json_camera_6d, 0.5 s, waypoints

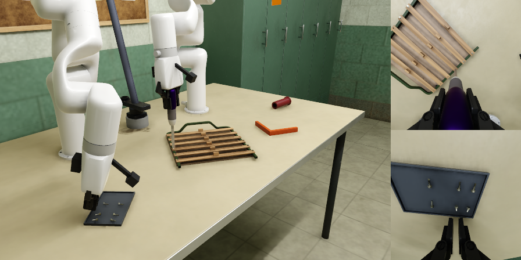R -264 177 814, -24 89 38, 4 40 -92, 9. L -84 -101 1098, 8 94 32, -54 31 -78, 36. Camera 512, -2 -93 -37
{"right": {"position": [-0.264, 0.177, 0.814], "rotation": [0.970, 0.206, 0.129, 0.037, 0.399, -0.916], "gripper": 0.009}, "left": {"position": [-0.084, -0.101, 1.098], "rotation": [0.837, 0.110, -0.536, -0.540, 0.314, -0.780], "gripper": 0.036}}

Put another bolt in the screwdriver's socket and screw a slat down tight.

{"right": {"position": [-0.264, 0.177, 0.814], "rotation": [0.971, 0.204, 0.127, 0.036, 0.401, -0.916], "gripper": 0.009}, "left": {"position": [-0.083, -0.100, 1.097], "rotation": [0.837, 0.110, -0.536, -0.541, 0.315, -0.780], "gripper": 0.000}}
